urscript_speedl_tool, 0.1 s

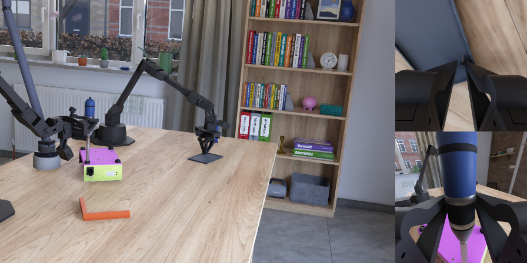R -341 322 1508, 58 -4 81, 81 -1 -58, 34. L 73 520 1936, 0 100 0, -54 0 84, 12. Camera 1298, 2 22 98, 100 -7 0

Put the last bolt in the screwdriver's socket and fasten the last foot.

speedl(in_tool([0.000, 0.000, 0.000, 0.00, 0.00, 0.00]), a=5) # right
rq_move(141) # right
speedl(in_tool([0.001, 0.002, 0.012, 0.00, 0.00, 0.00]), a=5) # left
rq_move(209) # left
